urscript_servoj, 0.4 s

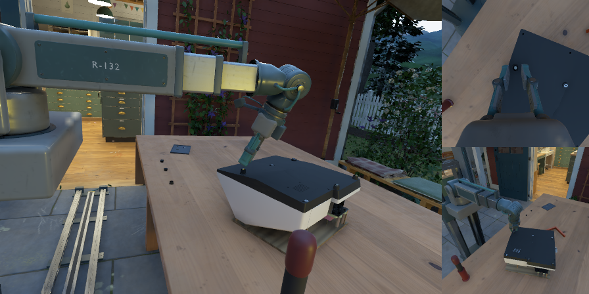R joints 3 90 62 65 15 -107 43, 574 24 952, -27 26 -93, 70 72 0, 24. Torso joints 668. Base. Camera 261 -583 1163, 35 90 -26, 94 -33 10
servoj([0.0596, 1.5791, 0.062, 0.065, 0.2599, -1.8664, 0.7512])
rq_move(192)
set_torso([0.668])
set_base([0.000, 0.000, 0.0000])

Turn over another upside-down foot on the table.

servoj([0.0640, 1.5933, 0.063, 0.066, 0.2603, -1.8825, 0.7506])
